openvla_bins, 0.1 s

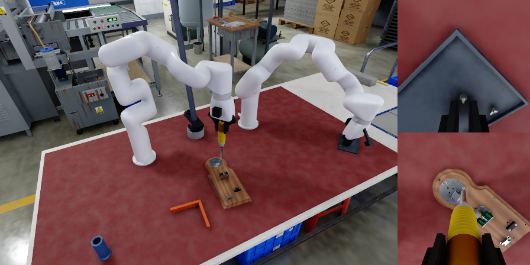R 103 -26 1047, 5 80 59, 85 28 -45, 34. L 783 46 1240, 1 70 71, -96 21 -19, 10. Camera 858, -6 -80 -60

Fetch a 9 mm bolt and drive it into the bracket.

128 128 128 128 128 128 59 128 129 128 128 128 128 28
